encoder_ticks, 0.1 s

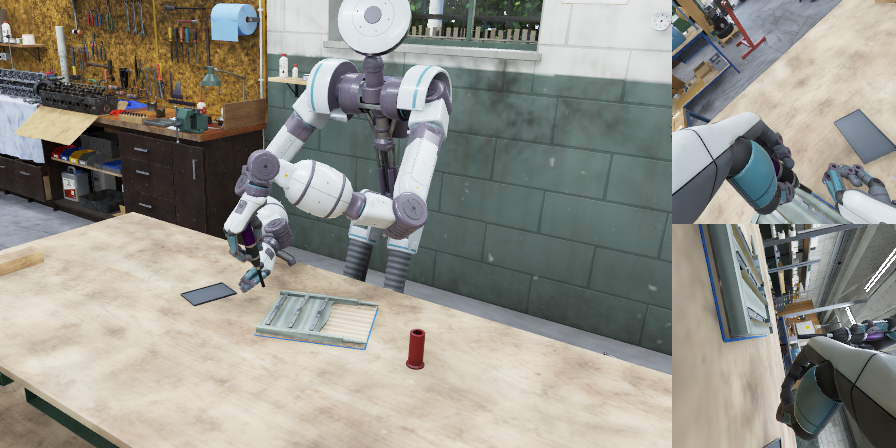R joints 36 34 -56 106 -32 -46 27, 689 -76 802, 72 -32 -62, 61 72 34, 0, tips 24 51 132, 28 67 135, 9 55 86. L joints 65 16 -43 90 36 -101 31, 738 14 970, -33 7 -94, -92 20 34, 22, tips 18 -31 152, 35 -70 154, 10 -77 154. Torso joints 526. Base. Camera 1921 1086 1608, -79 -52 -33, -56 83 3
2457,2430,1407,3255,1683,1521,2353,0,24,51,132,28,67,135,9,55,86,2788,2229,1562,3069,2455,900,2400,22,18,-31,152,35,-70,154,10,-77,154,526,0,0,2048

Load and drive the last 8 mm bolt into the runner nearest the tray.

2505,2478,1342,3260,1716,1609,2290,0,24,53,132,28,65,134,9,55,86,2839,2181,1510,2992,2484,892,2430,7,23,-66,140,32,-60,150,7,-55,143,526,0,0,2048
